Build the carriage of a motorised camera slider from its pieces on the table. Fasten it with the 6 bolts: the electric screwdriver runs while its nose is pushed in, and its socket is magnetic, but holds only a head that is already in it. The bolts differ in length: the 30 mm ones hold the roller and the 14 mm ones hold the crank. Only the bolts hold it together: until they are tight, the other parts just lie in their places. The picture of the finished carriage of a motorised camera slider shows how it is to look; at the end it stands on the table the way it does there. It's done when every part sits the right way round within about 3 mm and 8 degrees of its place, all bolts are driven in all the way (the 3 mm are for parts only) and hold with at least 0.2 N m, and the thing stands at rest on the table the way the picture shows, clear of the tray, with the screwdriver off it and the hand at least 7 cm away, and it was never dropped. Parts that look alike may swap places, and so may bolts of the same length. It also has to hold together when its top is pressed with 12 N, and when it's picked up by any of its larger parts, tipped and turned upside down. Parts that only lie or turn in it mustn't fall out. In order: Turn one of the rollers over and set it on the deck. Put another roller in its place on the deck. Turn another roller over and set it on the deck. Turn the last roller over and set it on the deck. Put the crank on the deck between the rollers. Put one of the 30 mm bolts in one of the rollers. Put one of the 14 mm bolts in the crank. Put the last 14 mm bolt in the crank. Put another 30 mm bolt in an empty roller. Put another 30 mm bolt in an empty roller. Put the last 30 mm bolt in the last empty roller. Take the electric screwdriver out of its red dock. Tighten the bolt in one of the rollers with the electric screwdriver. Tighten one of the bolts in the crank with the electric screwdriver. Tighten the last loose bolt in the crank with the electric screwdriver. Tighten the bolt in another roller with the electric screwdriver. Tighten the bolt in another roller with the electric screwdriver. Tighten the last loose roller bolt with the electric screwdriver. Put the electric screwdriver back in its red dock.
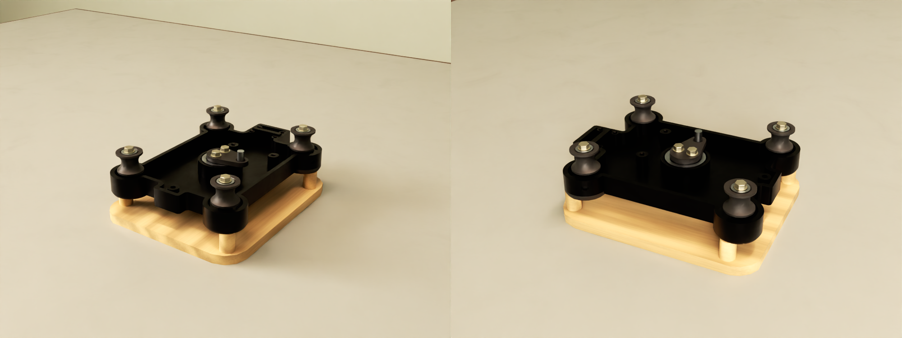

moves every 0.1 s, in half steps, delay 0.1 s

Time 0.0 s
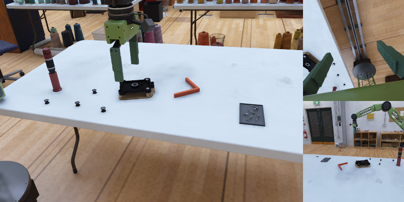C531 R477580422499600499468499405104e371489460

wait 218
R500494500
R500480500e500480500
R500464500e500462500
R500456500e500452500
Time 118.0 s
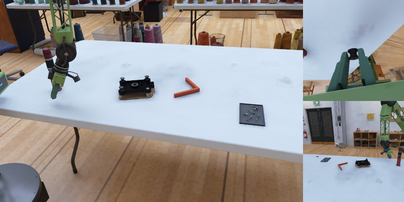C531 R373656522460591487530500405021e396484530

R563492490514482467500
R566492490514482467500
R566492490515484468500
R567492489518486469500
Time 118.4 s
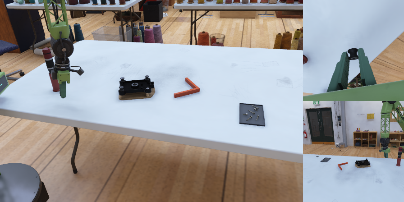C531 R387655520484598493543500410021e391478523

R569492488521486469500
R569490491521486469500
R570490492522488470500
R570490489522488470500
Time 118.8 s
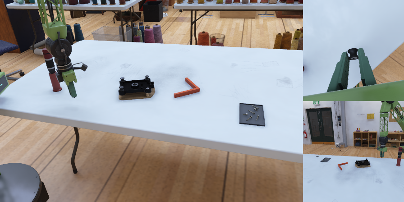C531 R403653518509599508553502416021e391475510

R569490488523488472500
R567490489523490475500
R559492489517494480500
R550494491511498485500
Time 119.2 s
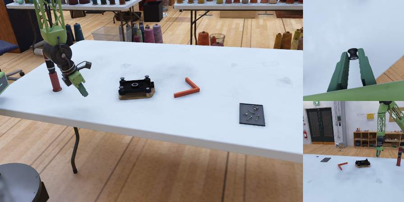C531 R416651516524594524560505420021e393477501

R532496494
hold
hold
hold
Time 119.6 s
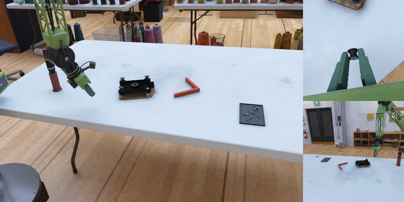C531 R423650515530591529561505421021e394478496

hold
hold
B498501506
B494502521
B489504538
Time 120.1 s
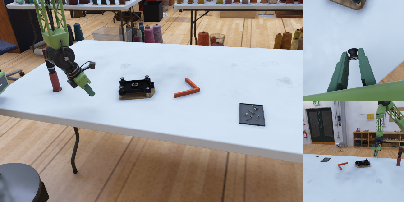C531 R423650515530591529562505421021e394478497

R500500500499500498500 B485506551
B484506555
B485506550
B490505536
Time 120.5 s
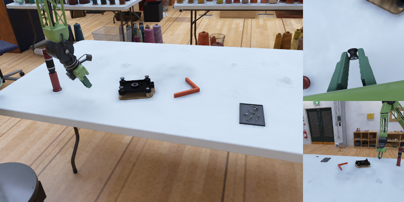C531 R411650543526591533573504432021e385478523

R500500500 B496503517
hold
hold
hold
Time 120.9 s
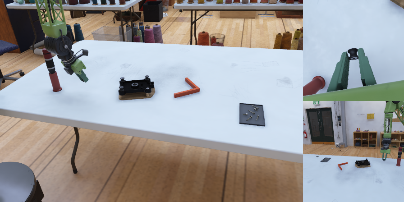C531 R407650551524591534576504436021e383478528

hold
hold
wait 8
R506504500503500497500
R515508502506498495500
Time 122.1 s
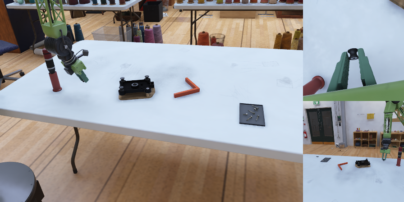C531 R407650551524591534576504435021e383478527

R524514503511496491500
R528516505517494486500
R532520509523492480500
R536524511523490477500
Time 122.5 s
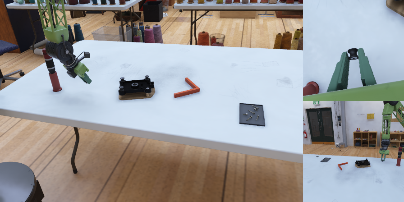C531 R412653551529586542578504438021e389483524

R533528511523492477500
R528528508523492480500
R517530504517494486500
R508532501509498492500
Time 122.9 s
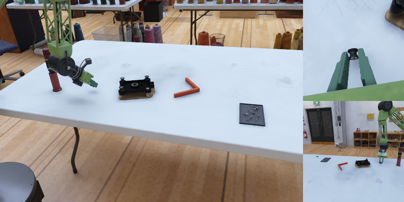C531 R418659554538573557583501444021e402498518

R501524502
R500510500502500499500
hold
hold
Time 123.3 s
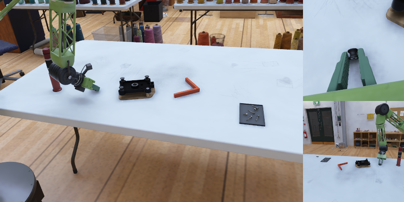C531 R419663554540569560583501444021e408506517

hold
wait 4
R501502502500500500515
R501502502500500500509
hold
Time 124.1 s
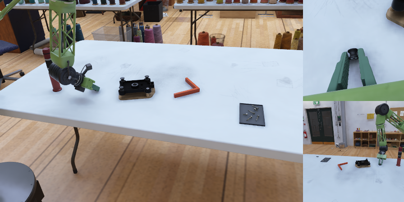C531 R420663554540569560583501444032e409506517

R500500500
hold
R500490500500500503500
R500480500500502503500
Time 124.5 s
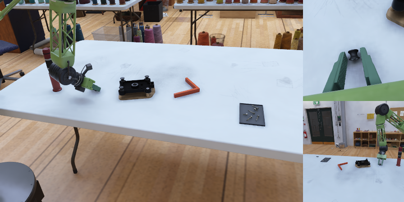C531 R420663554539569560583501444030e408505517

R499480498498508510500
R499490498497516518500
R499496498497522524500
R500498497497524527500
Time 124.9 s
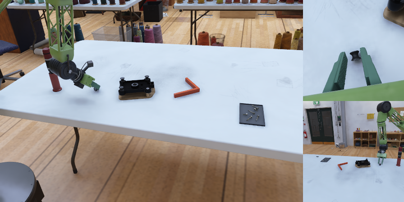C531 R419660554538574556578508438030e404500518

R499498498495526528500
R497500500494526527500
R499500498494528524500
R499498496494530524500
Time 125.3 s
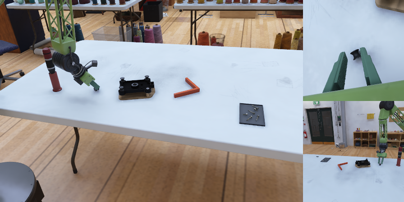C531 R419660553532582547561519423030e398493523

R499500498493530522500
R499498498493530522500
R497498497493530522500
R497498497493532519500
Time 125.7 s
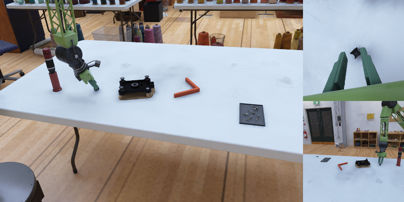C531 R419660552527589536538524411030e394489528

R499500498492532518500
R500500497492532518500
R500500497490532516500
R499500498490534516500
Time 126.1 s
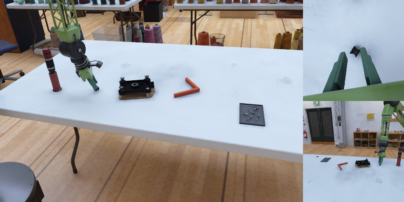C531 R418660552522595524512522403030e390486532

R499498498492534515500
R500498500491534514500
R502498499489534512500
R499498498489534512500
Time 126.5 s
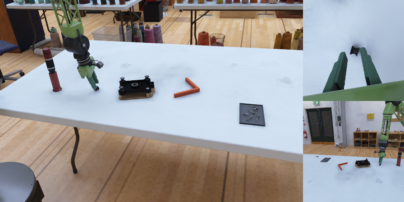C531 R418659551516598512485515402030e387484537

R499498498491530511500
R500498500491526508500
R499498498492524507500
R500498500490526506500
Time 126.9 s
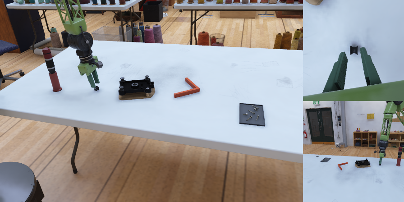C531 R418659551511599502463506407030e385484541

R502498499488532508505
R499498498487534506500
R500498497488534505500
R500498500485534505497
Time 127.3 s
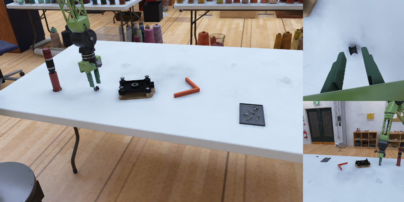C531 R417658550506599492442497418035e385484545

R499498498485536505500
R499498498487536503500
R499498498486534502500
R498498501484534503500
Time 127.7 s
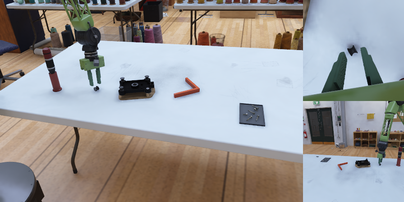C531 R417658550499598479421486440032e385486550

R498498501484534503500
R499500498484534500500
R500500500483534499500
R498500501482534500500
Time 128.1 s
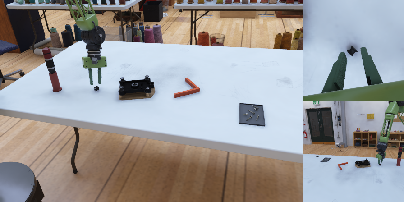C531 R417657550492595470410481461032e386488553

R497500500482532500500
R499502498482532497500
R500502497482532497500
R499502498482532497500
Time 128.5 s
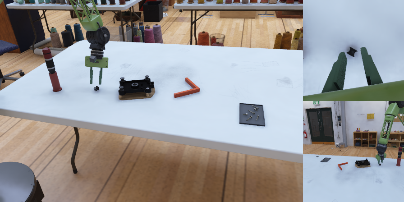C531 R416657550484590459403478491032e388493558

R499502498480532496500
R499500498479532497500
R499502498479532497500
R499502498478530496500
